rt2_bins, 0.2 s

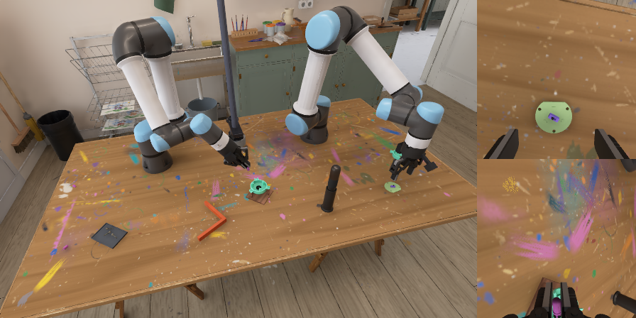R 306 -21 108, 4 58 -81, 19 79 58, 8. L 533 567 102, 1 -1 -100, 18 -98 1, 76. Camera 1172 -193 853, -77 13 -63, 21 98 -6

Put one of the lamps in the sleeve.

0 149 134 120 149 126 133 233 128 128 128 128 128 128 27
